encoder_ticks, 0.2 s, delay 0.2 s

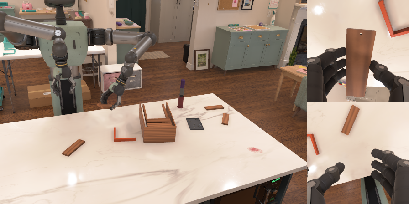R joints 123 18 -110 104 -73 27 -80, 493 -54 1083, 0 0 -100, -26 -97 0, 50, tips 0 -34 145, 23 33 147, 0 33 147, -23 33 147. L joints 98 63 -108 115 -50 14 4, 501 187 962, 10 -52 -85, 78 56 -26, 39, tips 0 29 145, 23 -28 146, 0 -28 146, -23 -28 146. Torso joints 753. Base. Camera 1889 -146 1729, -81 37 -46, 39 92 5
3443,2249,799,3229,1212,2361,1137,50,0,-34,145,23,33,147,0,33,147,-23,33,147,3165,2767,818,3352,1482,2202,2089,39,0,29,145,23,-28,146,0,-28,146,-23,-28,146,753,0,0,2048

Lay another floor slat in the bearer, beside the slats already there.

3441,2249,798,3230,1213,2359,1137,50,0,-34,145,23,33,147,0,33,147,-23,33,147,3217,2814,768,3285,1404,2185,1773,24,0,19,142,23,-23,146,0,-22,145,-23,-22,145,755,0,0,2048
